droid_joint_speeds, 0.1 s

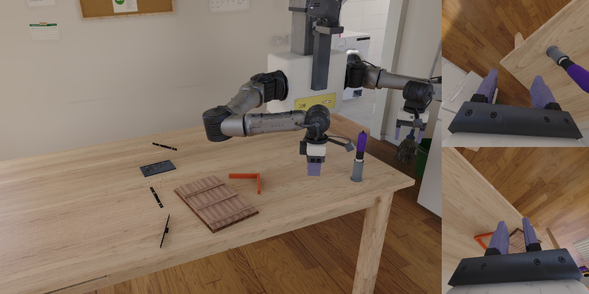R joints 83 53 -76 108 88 -99 -5, 499 -273 208, 0 0 -100, 87 -50 0, 28. L joints 83 43 -75 118 90 -102 26, 448 165 217, 0 -1 -100, -76 -65 0, 62. Torso joints 417. Base. Camera 1319 -857 763, -86 28 -43, 34 94 -4

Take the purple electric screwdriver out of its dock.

[0.01, 0.01, 0.00, 0.01, 0.01, -0.01, 0.00, 0.70, 0.09, -0.27, 0.04, 0.03, 0.12, -0.09, -0.37, 0.34, -0.005, 0.000, 0.000, 0.00]
